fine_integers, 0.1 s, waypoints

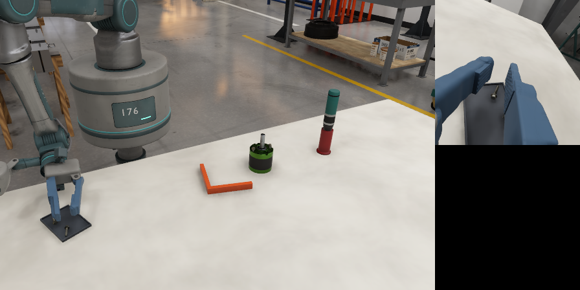R 517 -293 63, 95 -9 -31, -7 -100 7, 22. Base. Camera 1274 -270 635, -77 40 -50, 46 89 1
51652,-29296,6271,24678,-276,17885,2236,0,0,0

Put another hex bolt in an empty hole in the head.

51588,-29393,5373,24448,-1619,16742,2236,1,-79,-1
